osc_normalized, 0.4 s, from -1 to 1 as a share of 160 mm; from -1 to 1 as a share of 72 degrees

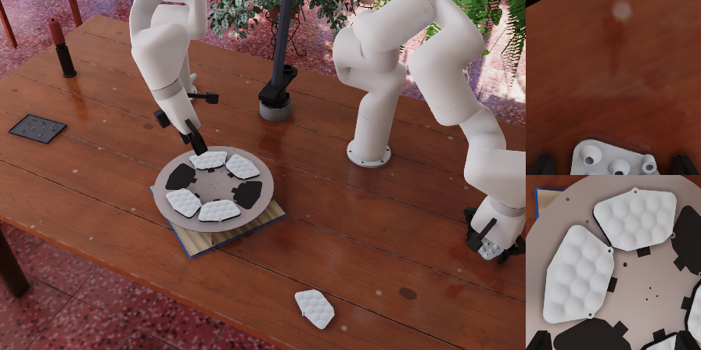R 384 -51 151, 0 36 -93, 54 78 30, 80. L 271 695 18, 0 0 -100, -41 -91 0, 78. Camera 1195 552 1015, -64 -32 -70, -44 90 0

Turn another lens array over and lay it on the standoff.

[0.000, 0.000, 0.000, 0.000, 0.000, 0.000, -0.79, -0.003, 0.001, -0.004, -0.002, 0.000, -0.001, 0.38]
